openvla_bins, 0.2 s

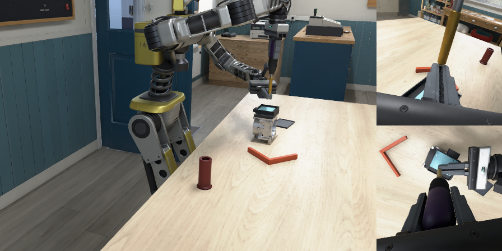R 331 -273 1516, -3 94 33, -24 -32 91, 35. L 325 -119 1579, 8 46 -88, -100 0 -9, 3. Base. Camera 1338, 3 -94 -33

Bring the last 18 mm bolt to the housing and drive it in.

128 128 128 128 128 128 59 128 128 128 128 128 128 0 128 128 128
